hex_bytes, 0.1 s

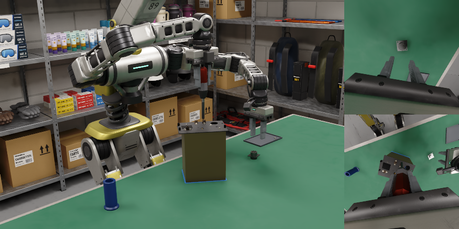R 96 327 1416, 0 100 0, 81 0 59, 33. L 316 565 1518, 0 100 0, -59 1 81, 40. Base. Camera 1420, -1 30 95, 100 4 0

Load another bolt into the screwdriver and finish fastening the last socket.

801809809800800800CAD800800800800800800A31800800800
